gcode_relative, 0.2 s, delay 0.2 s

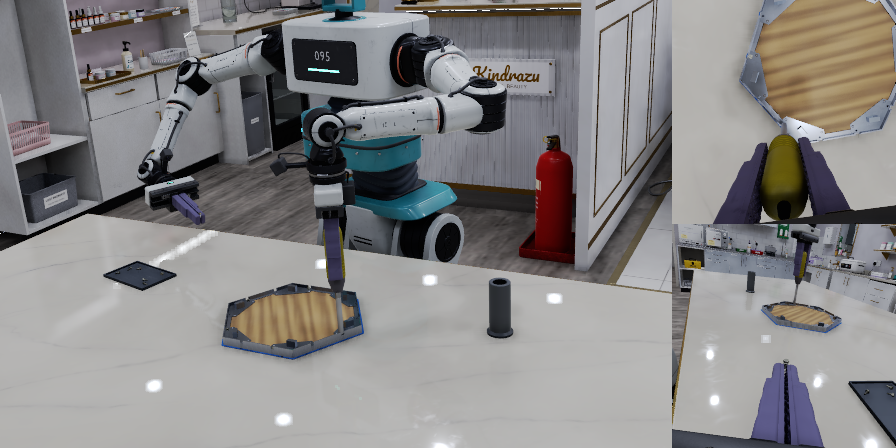R 364 -250 79, 17 96 -24, 99 -17 0, 2. L 503 357 142, 0 1 -100, -71 -71 0, 34. Base. Camera 1464 1359 721, -66 -68 -34, -70 71 -7

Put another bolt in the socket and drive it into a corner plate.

T1 G91 G1 X0.0 Y0.0 Z0.0 A0.0 B0.0 C0.0 S0.0
T2 G91 G1 X0.0 Y0.0 Z-10.0 A0.0 B0.0 C0.0 S23.9
